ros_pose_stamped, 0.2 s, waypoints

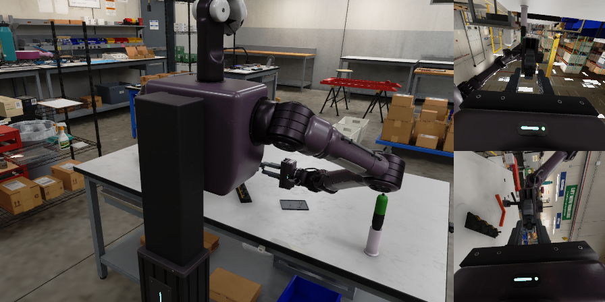R 463 17 190, 0 100 0, 0 0 100, 25. L 463 50 189, 0 -100 0, 100 0 0, 33. Base. Camera -655 -508 719, 79 50 -35, 54 -84 2
right_pose: {position: {x: 0.4627, y: 0.0174, z: 0.1904}, orientation: {x: 0.001, y: 0.705, z: 0.709, w: 0.002}}
right_gripper: {position: 0.0249}
left_pose: {position: {x: 0.4628, y: 0.0499, z: 0.1893}, orientation: {x: 0.498, y: 0.499, z: -0.502, w: 0.501}}
left_gripper: {position: 0.0329}
base: {forward: 0.0000, left: 0.0000, turn_left: 0.000}

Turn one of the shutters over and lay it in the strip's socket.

right_pose: {position: {x: 0.4624, y: 0.0175, z: 0.1901}, orientation: {x: 0.001, y: 0.705, z: 0.709, w: 0.002}}
right_gripper: {position: 0.0130}
left_pose: {position: {x: 0.4642, y: 0.0381, z: 0.1908}, orientation: {x: 0.496, y: 0.499, z: -0.504, w: 0.501}}
base: {forward: 0.0000, left: 0.0007, turn_left: 0.000}
